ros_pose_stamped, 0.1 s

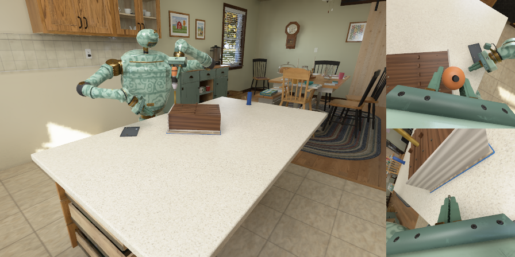R 506 -54 843, 0 77 -63, 79 -39 -48, 2. L 554 94 1077, 39 -35 -85, -67 -74 0, 35. Base. Camera 1854 -268 1240, -88 33 -35, 35 94 0
right_pose: {position: {x: 0.5063, y: -0.0537, z: 0.8432}, orientation: {x: -0.814, y: -0.394, z: -0.188, w: 0.384}}
right_gripper: {position: 0.0020}
left_pose: {position: {x: 0.5538, y: 0.0941, z: 1.0765}, orientation: {x: 0.898, y: -0.344, z: 0.257, w: 0.097}}
left_gripper: {position: 0.0351}
base: {forward: 0.0000, left: 0.0000, turn_left: 0.000}

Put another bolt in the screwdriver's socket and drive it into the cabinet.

right_pose: {position: {x: 0.5055, y: -0.0299, z: 0.8507}, orientation: {x: -0.707, y: -0.491, z: -0.293, w: 0.416}}
right_gripper: {position: 0.0038}
left_pose: {position: {x: 0.5295, y: 0.0456, z: 1.0769}, orientation: {x: 0.868, y: -0.413, z: 0.248, w: 0.117}}
left_gripper: {position: 0.0000}
base: {forward: 0.0000, left: -0.0001, turn_left: 0.000}
